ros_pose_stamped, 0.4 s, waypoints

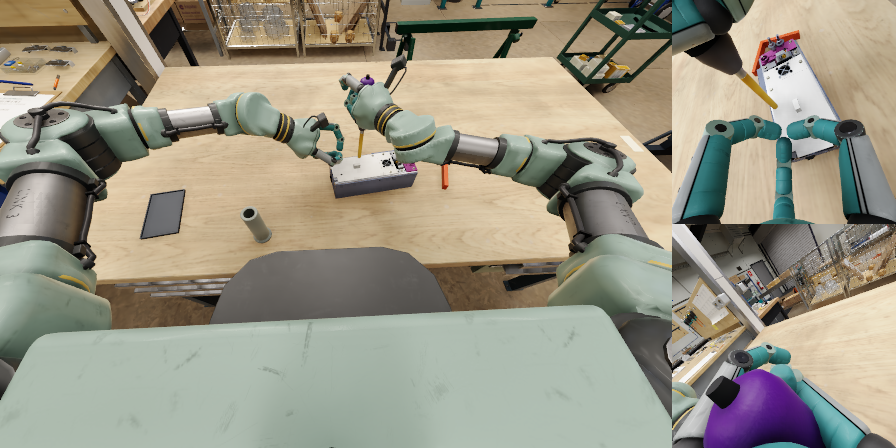R 637 -50 233, 86 50 -4, 20 -41 -89, 9, tips 0 0 136, -14 -8 56, 18 -12 84. L 550 -37 105, 11 -80 -59, -98 -19 7, 8, tips 0 12 133, 10 -6 132, -11 -6 133. Base. Camera 92 -3 537, 49 -2 -87, -5 -100 0
right_pose: {position: {x: 0.6367, y: -0.0504, z: 0.2328}, orientation: {x: -0.694, y: 0.203, z: -0.476, w: 0.501}}
right_gripper: {position: 0.0092}
right_thumb: {thumb_x: 0.0000, thumb_y: -0.0004, thumb_z: 0.1363}
right_index: {index_x: -0.0136, index_y: -0.0081, index_z: 0.0563}
right_middle: {middle_x: 0.0179, middle_y: -0.0119, middle_z: 0.0841}
left_pose: {position: {x: 0.5496, y: -0.0370, z: 0.1054}, orientation: {x: 0.697, y: -0.555, z: 0.330, w: 0.313}}
left_gripper: {position: 0.0082}
left_thumb: {thumb_x: 0.0000, thumb_y: 0.0122, thumb_z: 0.1326}
left_index: {index_x: 0.0102, index_y: -0.0060, index_z: 0.1324}
left_middle: {middle_x: -0.0107, middle_y: -0.0062, middle_z: 0.1325}
base: {forward: 0.0000, left: 0.0000, turn_left: 0.000}

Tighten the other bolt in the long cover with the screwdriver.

right_pose: {position: {x: 0.6360, y: -0.0495, z: 0.2284}, orientation: {x: -0.690, y: 0.201, z: -0.480, w: 0.503}}
right_gripper: {position: 0.0000}
right_thumb: {thumb_x: 0.0000, thumb_y: 0.0014, thumb_z: 0.1352}
right_index: {index_x: 0.0114, index_y: 0.0119, index_z: 0.0193}
right_middle: {middle_x: -0.0218, middle_y: 0.0030, middle_z: 0.0211}
left_pose: {position: {x: 0.5498, y: -0.0370, z: 0.1053}, orientation: {x: 0.696, y: -0.554, z: 0.331, w: 0.313}}
left_gripper: {position: 0.0081}
left_thumb: {thumb_x: 0.0000, thumb_y: 0.0117, thumb_z: 0.1325}
left_index: {index_x: 0.0098, index_y: -0.0060, index_z: 0.1323}
left_middle: {middle_x: -0.0102, middle_y: -0.0058, middle_z: 0.1325}
base: {forward: 0.0003, left: -0.0008, turn_left: 0.000}
